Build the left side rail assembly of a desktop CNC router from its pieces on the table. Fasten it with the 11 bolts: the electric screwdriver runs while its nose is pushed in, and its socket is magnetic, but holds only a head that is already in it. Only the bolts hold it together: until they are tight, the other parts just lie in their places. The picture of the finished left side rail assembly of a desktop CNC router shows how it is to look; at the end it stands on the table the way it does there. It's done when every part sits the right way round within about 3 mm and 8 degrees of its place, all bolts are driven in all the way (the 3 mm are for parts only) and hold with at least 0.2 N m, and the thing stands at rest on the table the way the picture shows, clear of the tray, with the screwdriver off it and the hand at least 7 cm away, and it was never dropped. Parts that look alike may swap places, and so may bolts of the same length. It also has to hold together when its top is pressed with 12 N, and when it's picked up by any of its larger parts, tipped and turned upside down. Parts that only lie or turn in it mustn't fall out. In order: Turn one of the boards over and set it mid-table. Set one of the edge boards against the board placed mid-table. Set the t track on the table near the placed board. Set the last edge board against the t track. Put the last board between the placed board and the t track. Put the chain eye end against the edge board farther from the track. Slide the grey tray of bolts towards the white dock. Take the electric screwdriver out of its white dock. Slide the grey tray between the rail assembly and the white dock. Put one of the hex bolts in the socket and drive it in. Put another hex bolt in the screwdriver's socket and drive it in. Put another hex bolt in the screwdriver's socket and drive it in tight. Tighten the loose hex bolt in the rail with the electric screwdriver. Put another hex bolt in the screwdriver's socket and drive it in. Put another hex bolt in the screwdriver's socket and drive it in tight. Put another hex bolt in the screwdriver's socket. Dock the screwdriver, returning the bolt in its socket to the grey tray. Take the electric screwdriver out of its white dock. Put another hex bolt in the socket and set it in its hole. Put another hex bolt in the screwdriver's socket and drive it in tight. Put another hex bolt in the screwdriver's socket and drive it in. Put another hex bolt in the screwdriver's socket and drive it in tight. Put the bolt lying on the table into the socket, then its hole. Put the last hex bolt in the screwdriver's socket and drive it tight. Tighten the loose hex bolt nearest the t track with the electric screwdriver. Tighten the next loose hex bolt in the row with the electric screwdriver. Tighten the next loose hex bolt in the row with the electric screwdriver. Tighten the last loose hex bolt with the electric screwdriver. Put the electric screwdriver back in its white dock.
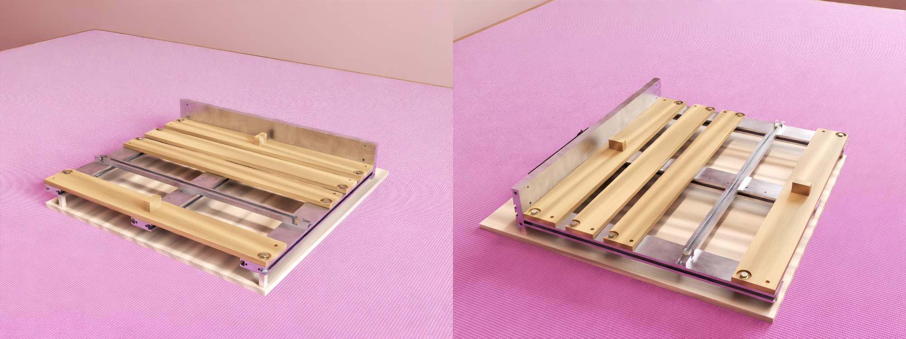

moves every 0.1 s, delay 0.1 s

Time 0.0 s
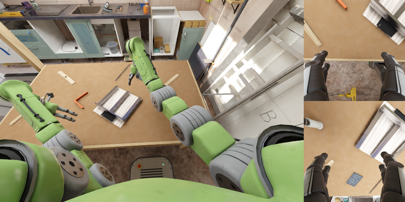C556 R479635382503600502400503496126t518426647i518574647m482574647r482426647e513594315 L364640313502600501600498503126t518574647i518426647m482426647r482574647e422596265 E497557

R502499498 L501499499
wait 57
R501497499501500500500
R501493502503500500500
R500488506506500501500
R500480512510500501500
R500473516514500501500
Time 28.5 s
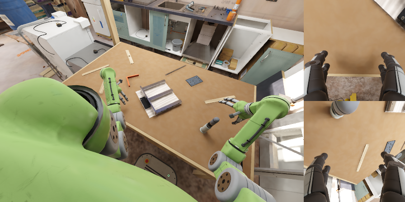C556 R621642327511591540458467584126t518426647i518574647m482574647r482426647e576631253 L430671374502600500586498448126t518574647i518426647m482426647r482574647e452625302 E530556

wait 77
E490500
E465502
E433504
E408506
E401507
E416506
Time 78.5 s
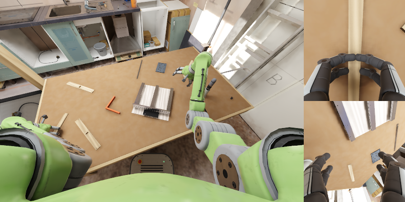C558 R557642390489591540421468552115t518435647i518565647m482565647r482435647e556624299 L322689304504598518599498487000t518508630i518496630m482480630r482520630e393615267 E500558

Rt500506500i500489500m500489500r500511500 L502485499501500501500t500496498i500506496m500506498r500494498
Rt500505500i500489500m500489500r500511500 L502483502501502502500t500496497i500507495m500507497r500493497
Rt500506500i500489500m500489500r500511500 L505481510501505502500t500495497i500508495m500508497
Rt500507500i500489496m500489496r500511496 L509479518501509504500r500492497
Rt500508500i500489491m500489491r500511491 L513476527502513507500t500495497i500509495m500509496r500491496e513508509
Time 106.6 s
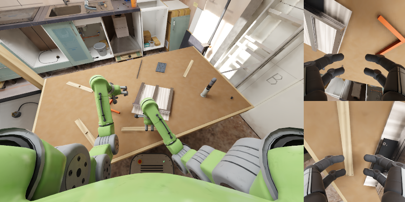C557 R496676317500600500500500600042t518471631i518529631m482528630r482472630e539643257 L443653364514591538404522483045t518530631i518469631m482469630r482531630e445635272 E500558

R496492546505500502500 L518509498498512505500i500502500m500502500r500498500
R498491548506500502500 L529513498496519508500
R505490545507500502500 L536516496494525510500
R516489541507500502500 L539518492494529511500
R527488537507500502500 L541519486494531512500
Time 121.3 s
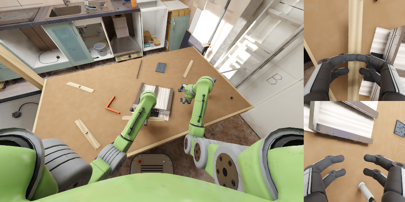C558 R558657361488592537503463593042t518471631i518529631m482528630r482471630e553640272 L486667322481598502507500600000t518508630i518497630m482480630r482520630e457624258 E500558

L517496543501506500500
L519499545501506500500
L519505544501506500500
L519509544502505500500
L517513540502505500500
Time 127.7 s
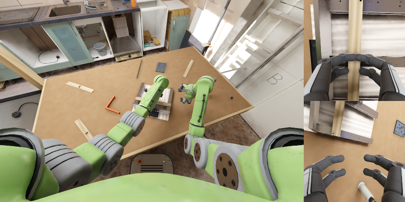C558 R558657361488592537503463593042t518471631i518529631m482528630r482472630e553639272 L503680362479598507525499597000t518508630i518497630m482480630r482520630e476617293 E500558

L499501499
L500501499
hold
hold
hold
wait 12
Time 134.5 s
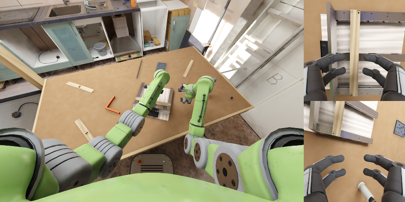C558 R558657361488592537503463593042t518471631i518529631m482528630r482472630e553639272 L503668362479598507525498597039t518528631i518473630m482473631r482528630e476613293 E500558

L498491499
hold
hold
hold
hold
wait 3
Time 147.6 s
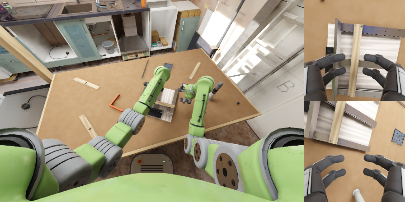C558 R558657361488592537503463593042t518471631i518529631m482528630r482472630e553639272 L503663362479598507525499597039t518528631i518473630m482473631r482528630e477612293 E500558

B505484564
B504486559
B504489548
B503492533
B501496516
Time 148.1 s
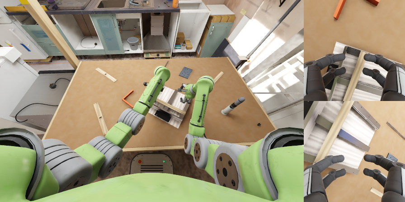C558 R557657361487592537503463593042t518471631i518529631m482528630r482472630e553639272 L503663362479598507525499597039t518528631i518473630m482473631r482528630e476612293 E500558

hold
hold
hold
hold
hold
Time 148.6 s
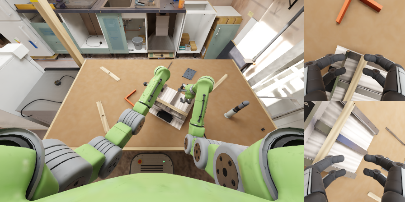C558 R558657361488592537503463593042t518471631i518529631m482528630r482472630e553640272 L503663362479598507525499597039t518528631i518473630m482473631r482528630e476612293 E500558

hold
hold
hold
hold
hold
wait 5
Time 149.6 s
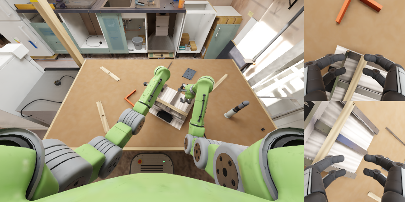C558 R558657361488592537503463593042t518471631i518529631m482528630r482472630e553639272 L503663362479598507525499597039t518528631i518473630m482473631r482528630e476612293 E500558

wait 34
L498499499
L492500497500499499500
L483502495501497498500t500495500i500503501m500503500r500497501
L471503491501494497500t500494500i500505501m500505500r500492501
L460503488501491496500i500505500m500505500r500495500
L452505486502490495500i500505500m500505500r500495500
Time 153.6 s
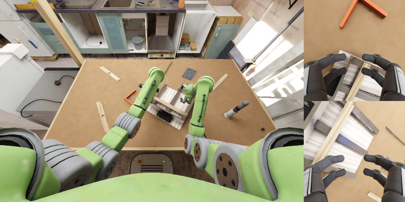C558 R557657361487592537503463593042t518471631i518529631m482528630r482472630e553640272 L494664360482598507519497598031t518523631i518476631m482476631r482523631e471615290 E500558

L449507485502490495500t500499500i500505500m500505500r500496500
L449507484501490495500t500498500m500504500r500496500
L449505484501489495500t500497500i500503500m500503500
L450505485500489496500t500501499i500502499r500498499
L450505485500489496500t500498498i500505498m500505498r500495498
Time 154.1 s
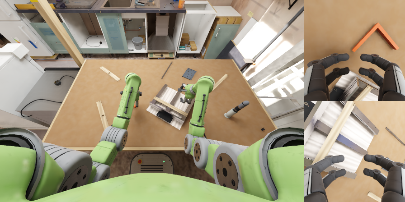C558 R558657361487592537503463593042t518471631i518529631m482528630r482472630e553640272 L467667353491599508498492600022t518520631i518481631m482481630r482518631e457622277 E500558

L449505487500489495500t500496497i500509496m500509496r500491496
L448506488500490495500t500493497i500510495m500510495r500490495
L447507488500490496500t500500502i500497502m500497502r500504502
L448508487500489496500
L450507486500489495500
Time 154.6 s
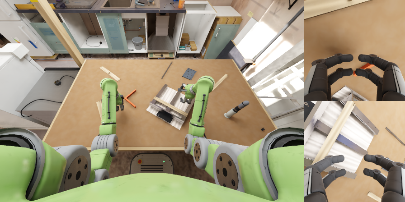C558 R558657361487592537503463593042t518471631i518529631m482528630r482472630e553639272 L439671347499600507478493597013t518516629i518487628m482488628r482513628e447625269 E500558

L451507485500489495500
L451506484500489496500r500501500
L452506485499490496500i500499500m500499500
L460507488499492497500
L469508491500494498500
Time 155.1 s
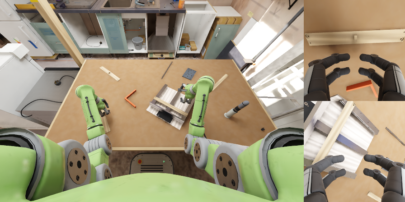C558 R558657361488592537503463593042t518471631i518529631m482528630r482472630e554639272 L413674340508599506459497591020t518519631i518482631m482482631r482518631e439626268 E500558

L482507494500496499500
L493504497
L499502498
L500500499
hold
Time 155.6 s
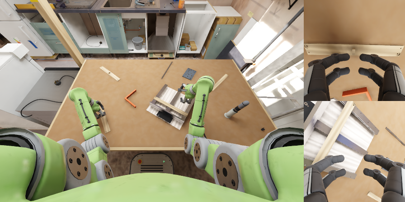C558 R558657361488592537503463593042t518471631i518529631m482528630r482472630e554639272 L406677338510599507455498589021t518519631i518482631m482482631r482518631e436626268 E500558

hold
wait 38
L501502499
L503505499
L503509500
L503513500
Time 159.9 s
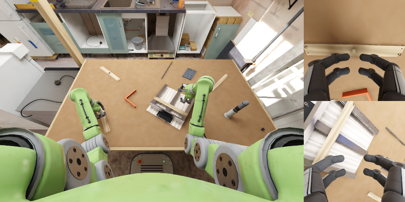C558 R558657361488592537503463593042t518471631i518529631m482528630r482472630e554639272 L407678338509599507455498589021t518519631i518482631m482482631r482518631e436627268 E500558

L502515500
L501513500
L501510500
L502507500
hold
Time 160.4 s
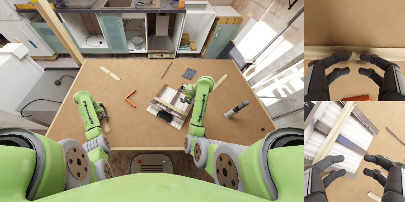C558 R558657361488592537503463593042t518471631i518529631m482528630r482472630e554639272 L407686339509599506455498589021t518519631i518482631m482482631r482518631e436629268 E500558

L501500499
hold
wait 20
L500500499t500494500i500505500m500505500r500495500
L501501500
Li500505500m500505500r500495500
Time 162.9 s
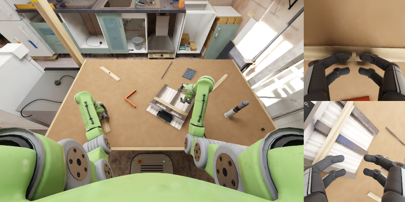C558 R558657361488592537503463593042t518471631i518529631m482528630r482472630e554639272 L408687339509599507455498589019t518517631i518483631m482483631r482517631e437629268 E500558

Lt500497500i500505500m500505500r500495500
Lt500497500i500505500m500505500r500495500
Lt500497500i500506500m500505500r500495500
L500500499t500496500i500501500m500505500r500495500
L500499499t500501499i500500499m500505500r500495500
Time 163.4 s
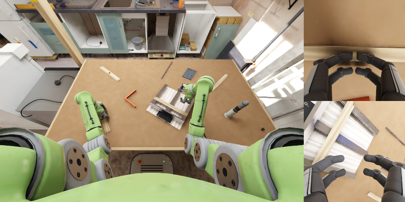C558 R558657361488592537503463593042t518471631i518529631m482528630r482472630e554639272 L408687339509599507455498589005t518511631i518490631m482491631r482509631e437629268 E500558

Lt500499498i500505497m500503498r500498498
L501500499t500496497i500510495m500505496r500495496
L501501499t500493496i500512493m500509493r500491493
Li500510494r500492495
Lt500492496i500511494r500492495
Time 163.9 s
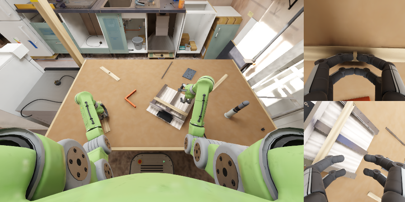C558 R558657361488592537503463593042t518471631i518529631m482528630r482472630e554639272 L408687339509599507455498589003t518511630i518491630m482494629r482506629e437629267 E500558

hold
Lt500493496
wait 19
Li500510495
hold
hold
hold
R503499500 L500499499
R509499500 L500497498
R519498502 L501494498
R530498504 L501491499i500511494e500502501
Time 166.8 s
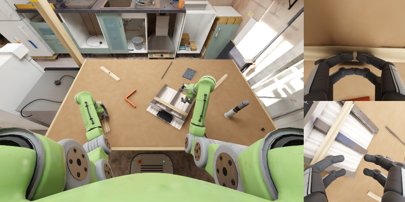C558 R560656362488592537502463593042t518471631i518529631m482528630r482471630e554639272 L408687338509599507455498589003t518510630i518491631m482494629r482506629e437629267 E500558

R537499504 L502488499
R540499503 L503486500500499500500
R534499502 L508484500
R523499501 L517481501500498500500
R512498501 L528478502499496500500
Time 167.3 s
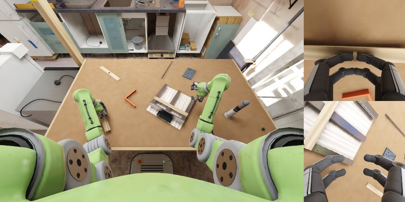C558 R579656364487592537502463593042t518471631i518529631m482528630r482472630e561637277 L411679338509599507454498589003t518510630i518491631m482494629r482506629e437628267 E500558

R504498500 L539475504500495500500
L545475505500495499500
L547477505500494499500
L547481505499494499500
L547486504499495499500
